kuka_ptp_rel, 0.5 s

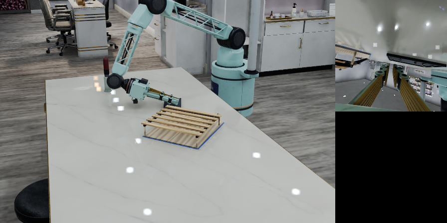R joints -19 62 91 40 93 14, 537 405 41, -87 39 -29, -38 -92 -7, 14. Torso joints 7. Base. Camera 1115 2313 786, -25 -89 -38, -96 28 -1

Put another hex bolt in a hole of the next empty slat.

PTP_REL {A1 0.46, A2 1.40, A3 -1.31, A4 0.01, A5 1.45, A6 -0.17}
